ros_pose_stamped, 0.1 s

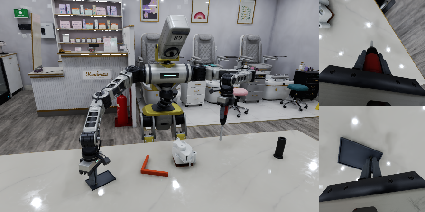R 552 -437 21, 0 0 -100, 90 -43 0, 6. L 345 265 201, 0 0 -100, -59 81 0, 33. Base. Camera 1329 -301 645, -92 18 -34, 19 98 1
right_pose: {position: {x: 0.5517, y: -0.4369, z: 0.0207}, orientation: {x: -0.847, y: -0.532, z: 0.001, w: 0.000}}
right_gripper: {position: 0.0062}
left_pose: {position: {x: 0.3454, y: 0.2647, z: 0.2013}, orientation: {x: -0.309, y: 0.951, z: -0.002, w: 0.002}}
left_gripper: {position: 0.0334}
base: {forward: 0.0000, left: 0.0000, turn_left: 0.000}

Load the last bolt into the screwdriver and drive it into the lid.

right_pose: {position: {x: 0.5544, y: -0.4319, z: 0.0207}, orientation: {x: -0.846, y: -0.533, z: 0.001, w: 0.000}}
right_gripper: {position: 0.0081}
left_pose: {position: {x: 0.3452, y: 0.2645, z: 0.2025}, orientation: {x: -0.309, y: 0.951, z: -0.002, w: 0.002}}
left_gripper: {position: 0.0234}
base: {forward: -0.0001, left: 0.0000, turn_left: 0.000}
